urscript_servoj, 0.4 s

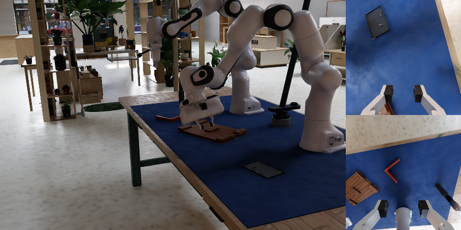R joints 0 -1 -10 120 0 61 0, 591 -454 330, 0 0 -100, -17 -99 0, 50. L joints 16 23 8 119 -33 64 -57, 553 228 131, -13 54 -83, 96 -14 -24, 34. Camera 1180 1678 610, -30 -92 -26, -95 32 -3
servoj([-0.0015, -0.0216, -0.1725, 2.1010, -0.0003, 1.0652, -0.0057]) # right
rq_move(95) # right
servoj([0.2794, 0.3949, 0.1320, 2.0814, -0.5805, 1.1257, -0.9970]) # left
rq_move(147) # left

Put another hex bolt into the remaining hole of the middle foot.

servoj([0.2435, 0.2937, 0.0310, 2.2882, -0.8353, 1.0059, -0.9092]) # left
rq_move(143) # left
